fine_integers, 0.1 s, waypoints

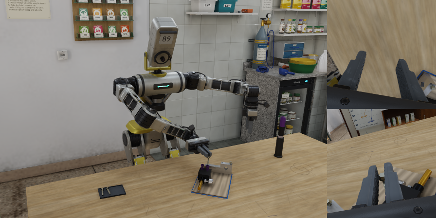R 509 43 128, 99 -2 -12, -2 -100 -2, 10. L 440 350 182, -2 1 -100, 85 -52 -2, 46. Base. Camera 1633 -760 779, -85 43 -30, 45 90 1
50904,4294,12790,23484,-427,20815,1029,43960,34996,18238,-27264,-15342,157,4618,0,0,0

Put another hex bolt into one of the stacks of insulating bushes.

50932,4245,12510,23602,-415,20642,29,43945,34939,18198,-27353,-15382,-3,4618,2,1,1
